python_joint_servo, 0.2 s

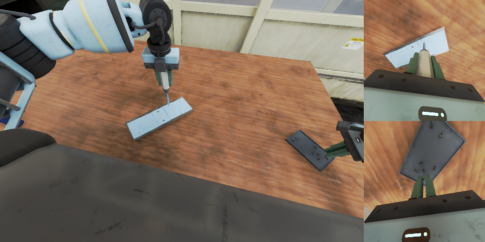R joints 96 79 -76 99 -96 81 -67, 455 -495 799, 0 0 -100, 100 -4 0, 8. L joints 124 33 -89 91 -86 93 68, 553 164 922, 0 0 -100, 17 -99 0, 30. Torso joints 360. Base. Camera 197 15 1246, 51 12 -85, 22 -97 0
right.servo_j([1.675, 1.370, -1.328, 1.728, -1.680, 1.414, -1.177])
right.gripper.move(0.008)
left.servo_j([2.171, 0.582, -1.554, 1.596, -1.509, 1.623, 1.188])
left.gripper.move(0.030)
torso.move(0.360)
base.move(0.000, 0.000, 0.000)

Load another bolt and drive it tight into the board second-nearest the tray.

right.servo_j([1.670, 1.370, -1.330, 1.728, -1.683, 1.406, -1.176])
right.gripper.move(0.009)
left.servo_j([2.172, 0.582, -1.553, 1.597, -1.508, 1.625, 1.189])
left.gripper.move(0.014)
